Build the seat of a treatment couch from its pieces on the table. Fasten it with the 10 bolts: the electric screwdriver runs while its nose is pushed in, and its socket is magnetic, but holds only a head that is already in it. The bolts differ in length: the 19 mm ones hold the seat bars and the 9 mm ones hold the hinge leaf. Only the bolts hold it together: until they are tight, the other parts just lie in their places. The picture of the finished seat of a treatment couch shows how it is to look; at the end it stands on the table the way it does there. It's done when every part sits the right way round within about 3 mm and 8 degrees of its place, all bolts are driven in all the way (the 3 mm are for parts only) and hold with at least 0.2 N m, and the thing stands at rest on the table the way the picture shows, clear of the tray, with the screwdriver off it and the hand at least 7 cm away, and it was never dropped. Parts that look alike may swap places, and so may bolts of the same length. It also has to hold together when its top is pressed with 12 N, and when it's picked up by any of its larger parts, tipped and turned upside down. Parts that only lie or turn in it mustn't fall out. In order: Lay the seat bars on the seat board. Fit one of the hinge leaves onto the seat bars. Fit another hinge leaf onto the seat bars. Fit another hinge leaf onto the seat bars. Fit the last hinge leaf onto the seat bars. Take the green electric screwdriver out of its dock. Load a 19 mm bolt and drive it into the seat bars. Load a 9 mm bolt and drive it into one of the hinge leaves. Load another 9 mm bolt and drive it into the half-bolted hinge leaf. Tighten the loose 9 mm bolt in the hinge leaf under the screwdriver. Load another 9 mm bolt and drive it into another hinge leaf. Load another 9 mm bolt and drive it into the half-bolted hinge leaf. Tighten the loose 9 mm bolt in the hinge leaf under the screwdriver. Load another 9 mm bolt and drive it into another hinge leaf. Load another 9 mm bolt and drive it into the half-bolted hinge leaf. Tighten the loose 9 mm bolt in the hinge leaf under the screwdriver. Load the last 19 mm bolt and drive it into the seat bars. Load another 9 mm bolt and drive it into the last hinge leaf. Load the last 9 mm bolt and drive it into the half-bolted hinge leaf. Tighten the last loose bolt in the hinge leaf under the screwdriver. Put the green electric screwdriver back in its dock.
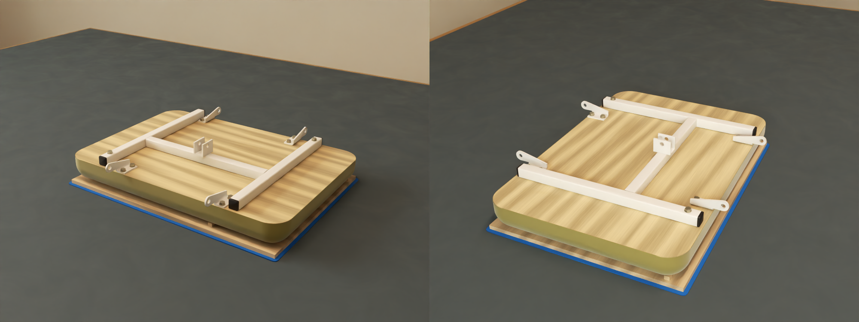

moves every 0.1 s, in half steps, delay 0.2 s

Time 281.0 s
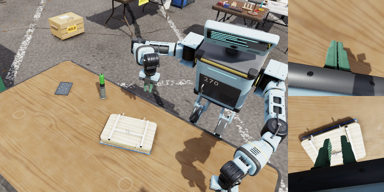C541 R521710506500600501594500467020e503676578 L604751367501600501403501524001e662684416

L500500500499500502500
hold
hold
hold
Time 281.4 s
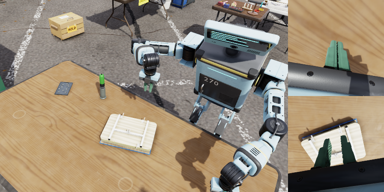C541 R521710506500600501594500467020e503676578 L604751367500600501402500521001e662684416

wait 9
B500499500
B500497500
B501494500
B501492500
B501490500
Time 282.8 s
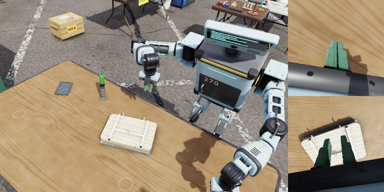C541 R520710507500600501594500467020e502676578 L604751367500600501402500521001e661684416

B501487500
B501485500
B501483500
B502481499
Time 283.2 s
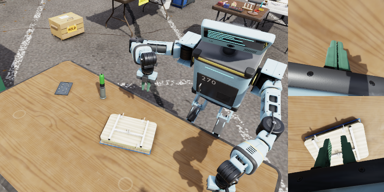C541 R516710509500600501594500467020e497676581 L599751370500600501402500521001e657684419

B502479499
B502477500
B502475500
B502473500
